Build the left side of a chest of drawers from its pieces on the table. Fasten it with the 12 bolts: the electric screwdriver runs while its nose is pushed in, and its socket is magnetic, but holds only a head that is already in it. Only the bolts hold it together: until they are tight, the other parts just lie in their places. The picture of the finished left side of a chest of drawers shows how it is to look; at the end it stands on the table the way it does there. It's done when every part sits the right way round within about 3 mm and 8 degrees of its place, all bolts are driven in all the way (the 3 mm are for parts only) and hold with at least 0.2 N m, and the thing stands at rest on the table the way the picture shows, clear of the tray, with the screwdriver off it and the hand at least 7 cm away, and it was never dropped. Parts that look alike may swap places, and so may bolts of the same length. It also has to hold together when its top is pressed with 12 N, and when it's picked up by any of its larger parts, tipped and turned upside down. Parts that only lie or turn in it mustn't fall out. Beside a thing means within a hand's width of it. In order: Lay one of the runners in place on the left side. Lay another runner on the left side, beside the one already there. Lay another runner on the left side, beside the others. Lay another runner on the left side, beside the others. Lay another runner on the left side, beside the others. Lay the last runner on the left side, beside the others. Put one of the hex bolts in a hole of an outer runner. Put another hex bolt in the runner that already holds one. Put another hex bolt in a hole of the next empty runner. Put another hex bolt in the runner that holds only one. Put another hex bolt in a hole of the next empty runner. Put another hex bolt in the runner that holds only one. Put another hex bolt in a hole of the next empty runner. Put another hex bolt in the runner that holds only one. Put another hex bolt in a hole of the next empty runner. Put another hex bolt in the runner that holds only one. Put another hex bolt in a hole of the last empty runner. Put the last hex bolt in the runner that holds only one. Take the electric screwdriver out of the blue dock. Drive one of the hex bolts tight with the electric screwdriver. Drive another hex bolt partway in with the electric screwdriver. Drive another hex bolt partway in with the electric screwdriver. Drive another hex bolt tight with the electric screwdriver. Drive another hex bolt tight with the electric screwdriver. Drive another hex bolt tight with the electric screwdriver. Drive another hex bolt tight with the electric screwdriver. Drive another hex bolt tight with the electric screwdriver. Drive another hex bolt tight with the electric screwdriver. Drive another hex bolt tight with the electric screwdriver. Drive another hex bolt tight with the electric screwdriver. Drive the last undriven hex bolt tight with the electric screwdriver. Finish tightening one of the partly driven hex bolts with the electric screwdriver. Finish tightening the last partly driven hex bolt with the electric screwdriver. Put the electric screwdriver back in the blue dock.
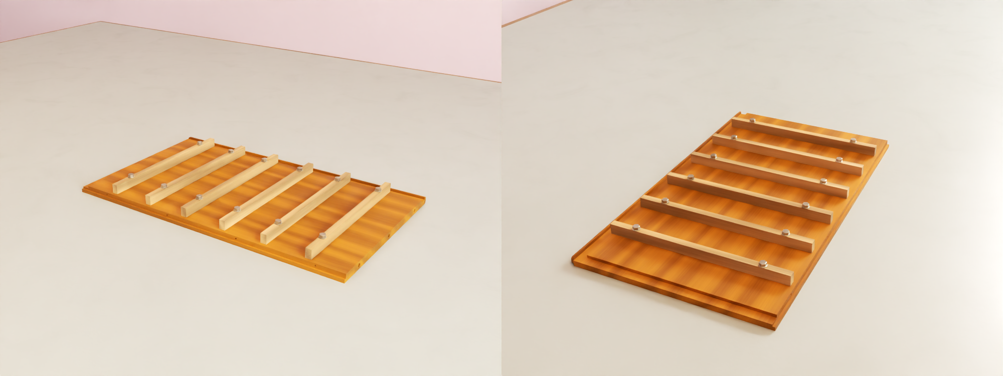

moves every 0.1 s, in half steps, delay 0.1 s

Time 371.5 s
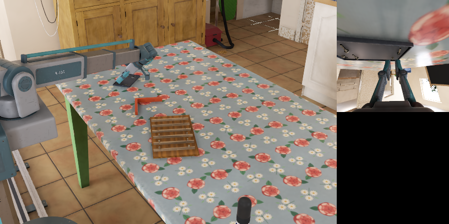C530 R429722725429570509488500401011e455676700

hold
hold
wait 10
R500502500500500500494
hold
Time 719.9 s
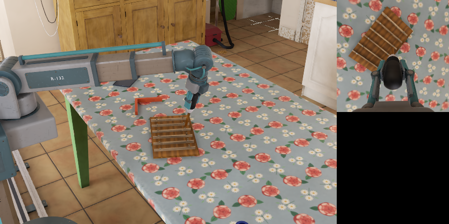C530 R517684591488595530570487571036e500633571

R496482509464500485500
R496490509469500485500
R496496509472500488500
R497502508476500488500
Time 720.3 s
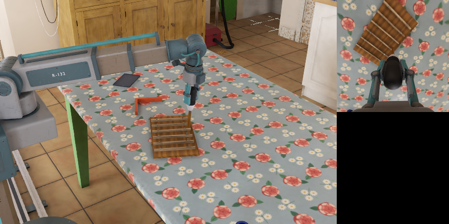C530 R516681592496599511569495573036e495627582

R500510507481500492500
R499516504486500495500
R500518503492500497500
hold
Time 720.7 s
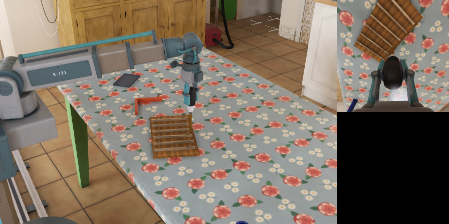C530 R516683593500600500569500573036e492628589

hold
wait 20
R493500500
R481502499
R477502498
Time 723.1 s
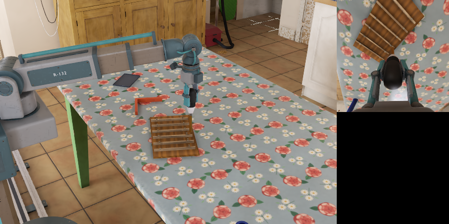C530 R516684593501600500569500573036e492630589

R478502499
R484502501
hold
hold
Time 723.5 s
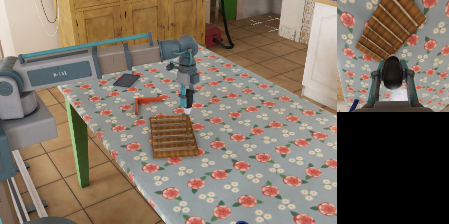C530 R513685593501600500569500573036e488630589

R499500502
R500502500
R498504499
R498502499500526500500
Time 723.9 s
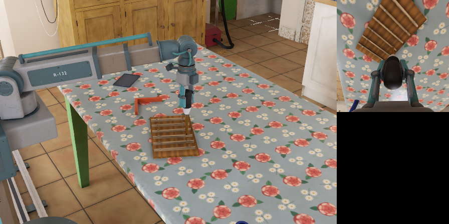C530 R512685594501600500569500573036e488631589

R500500500500568500500
R500500500500604500500
R500500500499624502500
R500500500499630502500
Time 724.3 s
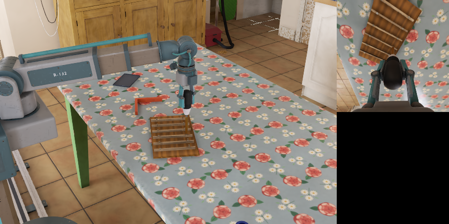C530 R512686594501600499587500549036e488631589

R500500500499632502500
R500500500500606500500
R500500500500566500500
R500500500500502500500
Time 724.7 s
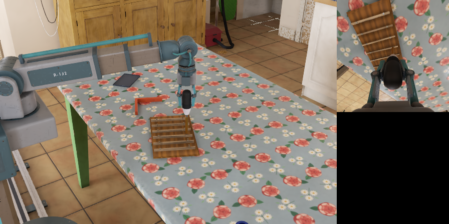C530 R512686593500600499598500480036e488631589

R500500500500442500500
R500500500500398500500
R500500500501376498500
R500500500501370498500
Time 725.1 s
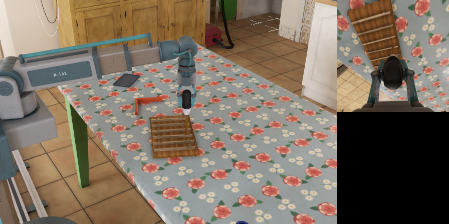C530 R512686593500600499600500497036e488631589

R500500500501368498500
R502500501500394500500
R502500501500434500500
hold
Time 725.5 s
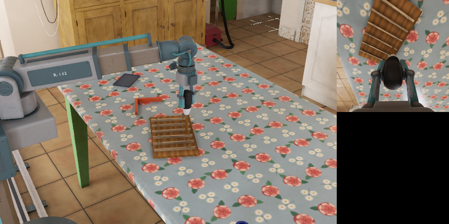C530 R512686594501600500577500563036e488631589

R500500500
hold
hold
hold
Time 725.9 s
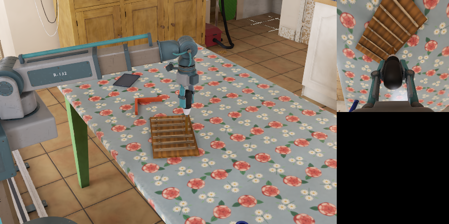C530 R512686594501600499568500573036e488631589

hold
R499500502
R498498503
R497498505
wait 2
R499500502
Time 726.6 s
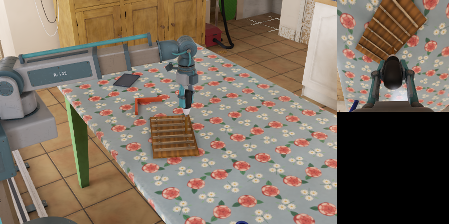C530 R512686594501600499569500573036e487631590

hold
R500504500
R500506500
R500508500
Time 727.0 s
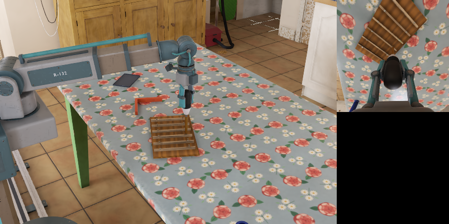C530 R512686594501600499569500573036e487631590

R500510500
R500510500
hold
hold
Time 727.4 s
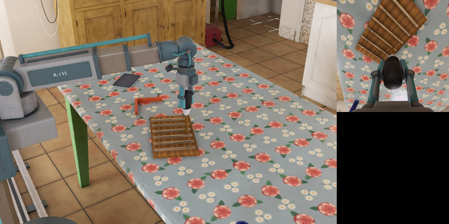C530 R512687594501600499569500573036e487632590

hold
hold
R500508500
hold
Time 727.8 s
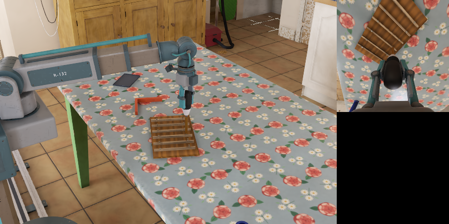C530 R512687594501600499569500573036e487632590

hold
hold
hold
hold
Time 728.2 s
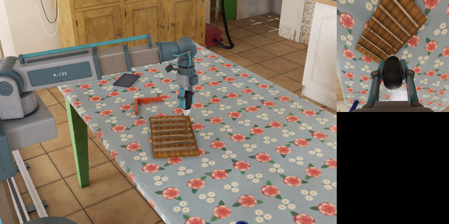C530 R512687594501600499569500573036e487632590

hold
R500508500
hold
hold
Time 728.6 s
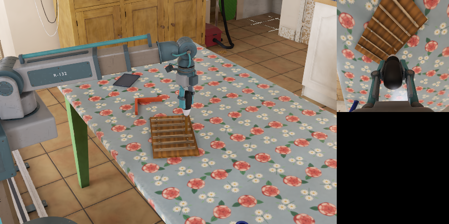C530 R512687594501600499569500573036e487632590

hold
R500508500
hold
hold
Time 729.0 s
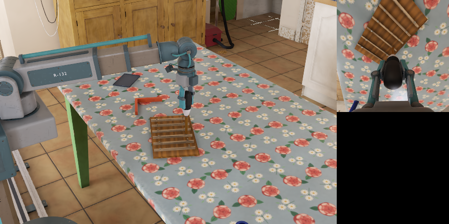C530 R512687594501600499569500573036e487632590

hold
R499508502
hold
hold
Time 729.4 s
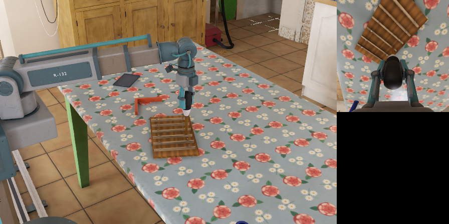C530 R512687594501600499569500573036e487632590

R499508502
hold
hold
hold
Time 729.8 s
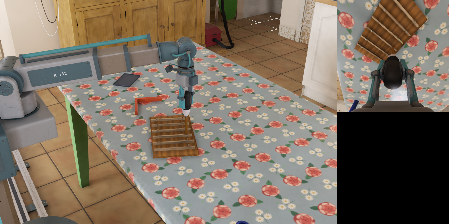C530 R512687594501600499569500573036e487632590

hold
hold
hold
hold
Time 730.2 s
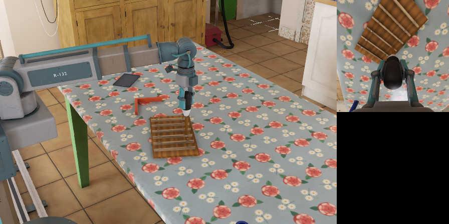C530 R512688594501600499569500573036e487632590

hold
hold
R500508500
R500510500
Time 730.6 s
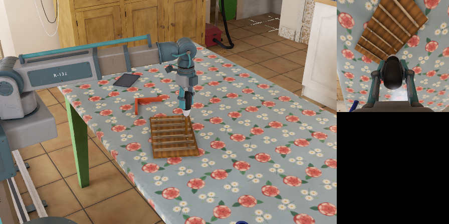C530 R512688594501600499569500573036e487633590

hold
R500512500
R499512502
R499512502
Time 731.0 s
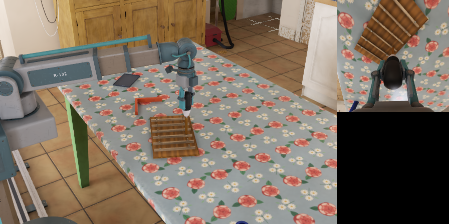C530 R512688594501600499569500573036e487633590

R499514502
hold
R500516500
R500518500
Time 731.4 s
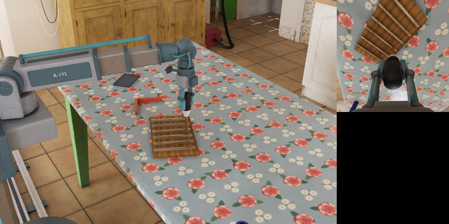C530 R512688594501600499569500573036e487633590

R500520500
R500522500
hold
hold
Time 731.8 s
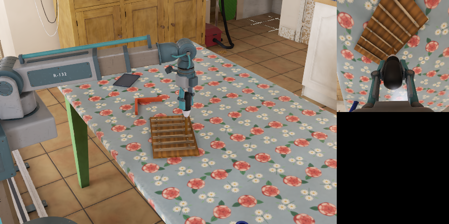C530 R512688594501600499569500573036e487633590

hold
hold
hold
hold
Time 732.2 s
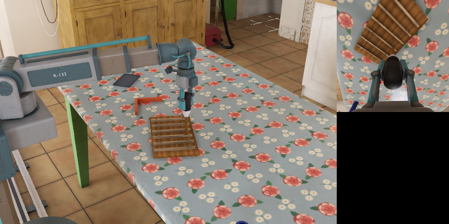C530 R512689594501600499569500573036e487633590

hold
hold
hold
hold
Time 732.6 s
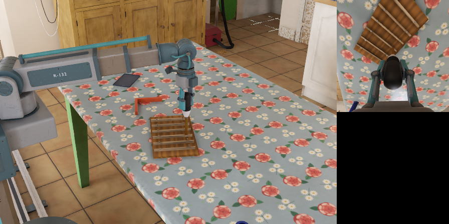C530 R512689594501600499569500573036e487634590

hold
hold
hold
hold
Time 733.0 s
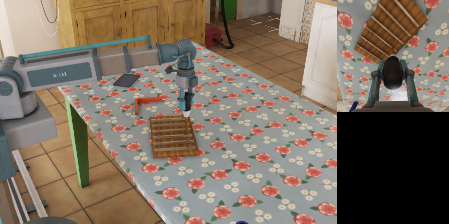C530 R512689594501600499568499573036e487634590

hold
hold
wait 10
R500516500
R500508500
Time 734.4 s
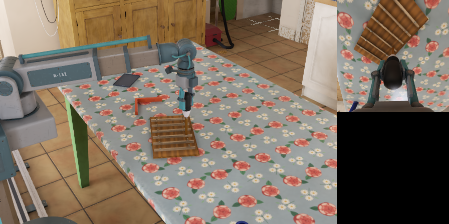C530 R512689594501600499569499573036e487634590

R501502498502500501500
R502500497503500502500
R503498492508500503500
R505502486511500505500
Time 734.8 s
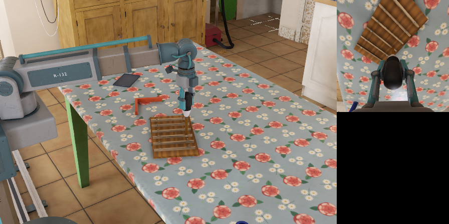C530 R512688594501600500568499573036e487633589

R508504481517500507500
R511506474520500509500
R515506469526500511500
R515508464530500514500
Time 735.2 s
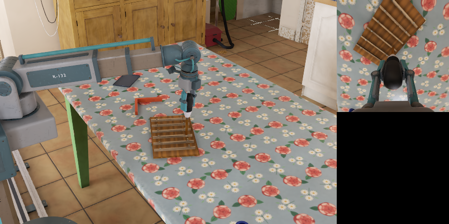C530 R514688590497599510569495573036e490633583

R516510463532500513500
R516512463532500513500
R515512464531500512500
R513510468526500511500
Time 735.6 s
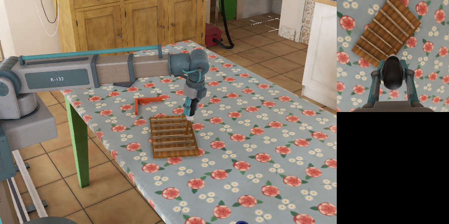C530 R516689584489596527569487571036e497635570

R510508475523500509500
R507502483517500507500
R504486491508500503500
R502464497498500499500
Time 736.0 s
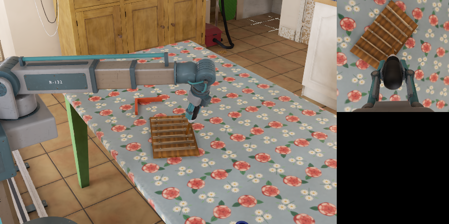C530 R518690580485591538570483569036e502639560

R500452500486500495500
R498454503475500490500
R496464509468500487500
R496474512464500485500
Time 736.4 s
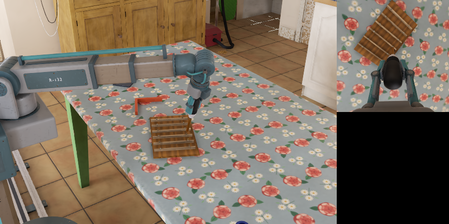C530 R518684580488594531570486570036e501633562

R496484509464500485500
R496492509468500487500
R496498509472500488500
R495504507475500490500
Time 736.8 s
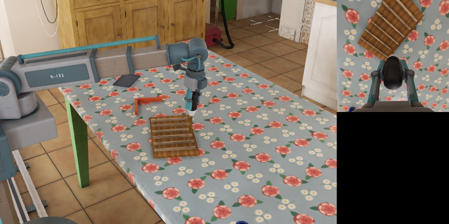C530 R517681582496599511569495572036e496627573

R497510505481500492500
R498516503486500495500
R500516503
hold
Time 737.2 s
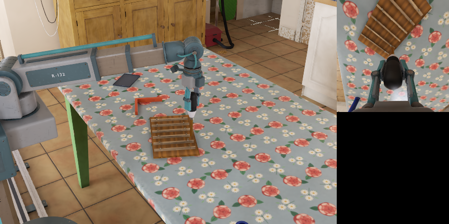C530 R517683583500600501569499573036e492628579

R500504500498500499500
hold
hold
hold
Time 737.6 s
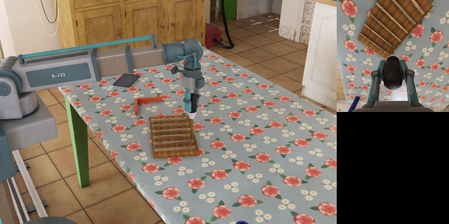C530 R517684583501600500569500573036e492630580

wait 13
R490500500
R483502500
R478502499
R480502501
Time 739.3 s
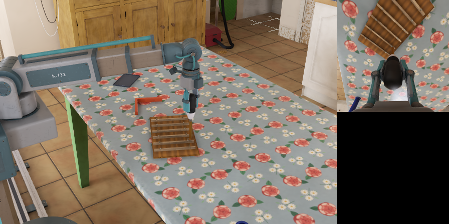C530 R515685583501600500569500573036e491630580

hold
hold
R497500500
R498502499
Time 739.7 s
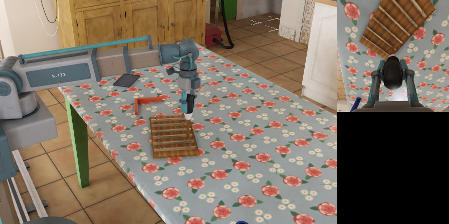C530 R513685583501600500569500573036e488630580

R498504499
R498504499500506500500
R500502500500542500500
R500502500500582500500
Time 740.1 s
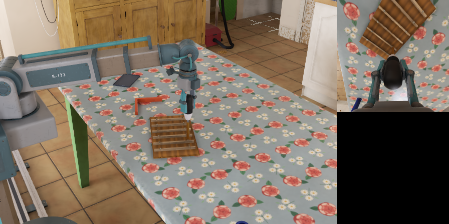C530 R513685583501600500570500571036e488631580

R500502500499614502500
R500502500499628502500
R500502500499632502500
R500502500499626502500
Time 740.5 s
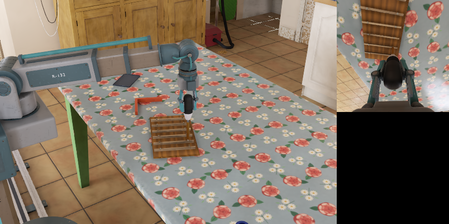C530 R513685583500600499599500517036e488631580

R500502500500592500500
R500502500500544500500
R500502500500478500500
R500502500500422500500
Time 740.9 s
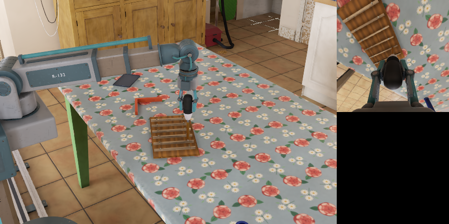C530 R513685583500600499596500471036e488631580

R500502500500386500500
R500502500500370500500
R500504500500366500500
R500504500500372500500
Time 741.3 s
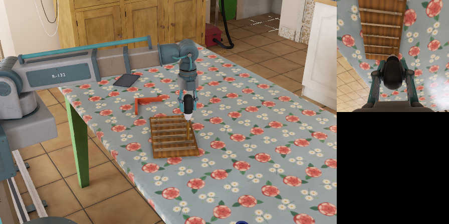C530 R513685583501600499595500531036e488631580

R500504500500408500500
R500502500500448500500
hold
R500502500
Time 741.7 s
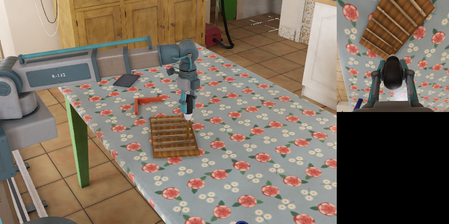C530 R513686583501600500570500572036e488631580

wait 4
R500498500
R498498499
hold
hold
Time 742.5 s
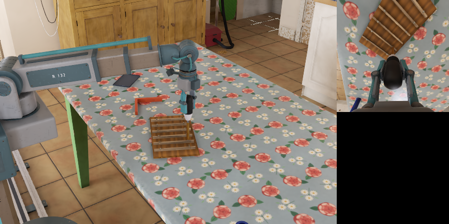C530 R513686583501600499568500573036e488631580

hold
R500500500
R501500498
R501504498
R501506498
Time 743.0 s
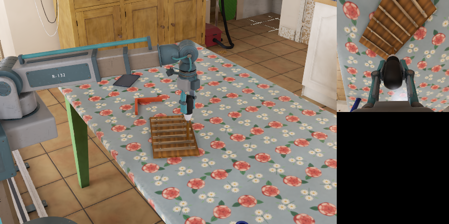C530 R513686583501600500568499573036e488631580

R500508500
R500510500
R500510500
hold
